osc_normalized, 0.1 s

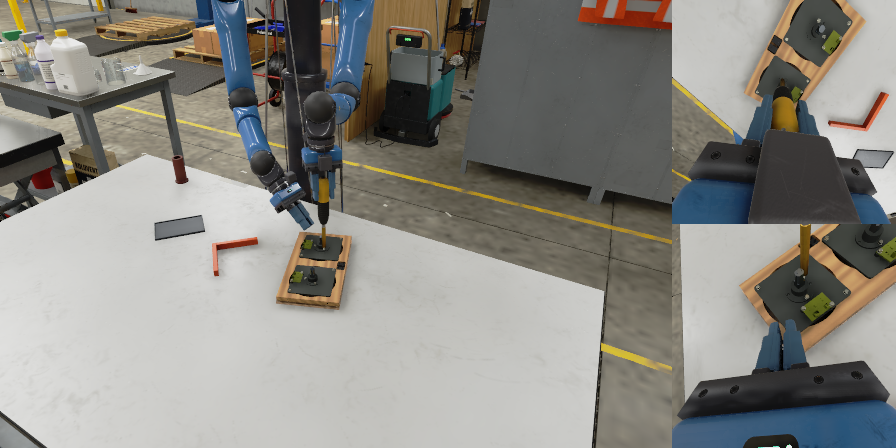R 563 104 58, 39 63 -67, 85 -52 0, 7. L 649 165 212, 14 5 -99, 33 -94 0, 31. Base. Camera 1657 290 791, -83 -8 -55, -9 100 1

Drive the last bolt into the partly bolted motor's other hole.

[0.000, 0.000, 0.000, 0.000, 0.000, 0.000, 0.81, 0.001, 0.000, -0.005, 0.000, 0.000, 0.000, 1.00, 0.000, 0.000, 0.000]
